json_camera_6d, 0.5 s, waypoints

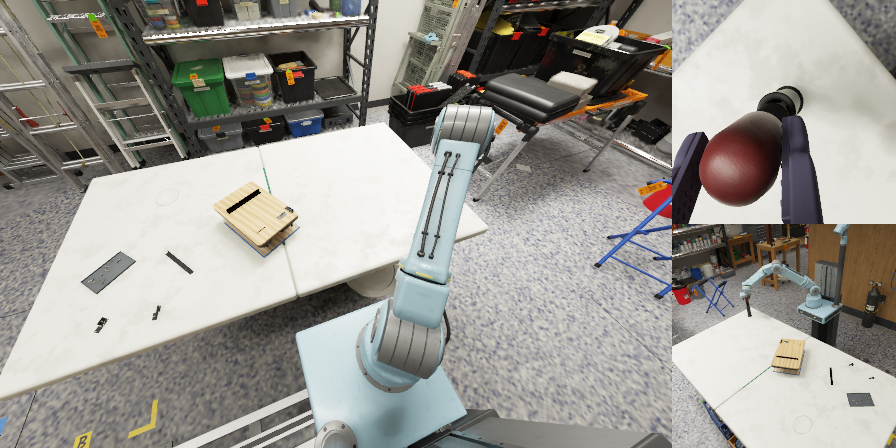R 470 -162 846, 50 60 63, -17 78 -61, 45. Base. Camera 772, 0 -62 -78
{"arm": {"position": [0.470, -0.162, 0.846], "rotation": [0.850, -0.194, -0.490, -0.173, 0.776, -0.607], "gripper": 0.045}, "base": [0.000, 0.000, 0.000]}

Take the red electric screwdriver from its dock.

{"arm": {"position": [0.470, -0.162, 0.846], "rotation": [0.854, -0.187, -0.485, -0.173, 0.778, -0.604], "gripper": 0.025}, "base": [0.000, 0.000, 0.000]}
